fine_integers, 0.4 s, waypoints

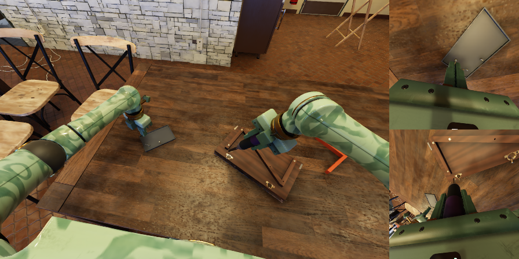R 441 -122 959, 23 33 -91, -66 -64 -40, 33. L 516 309 808, 0 0 -100, -43 -90 0, 2. Base. Camera 130 12 1394, 60 10 -79, 16 -99 0
44084,-12234,95918,-25237,10472,-1210,3279,51618,30886,80782,30604,-6977,-35,160,0,0,0

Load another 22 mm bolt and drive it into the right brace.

45288,-11591,97468,-21524,9850,2848,2240,49867,22734,83572,29711,-10773,5215,0,0,6,0
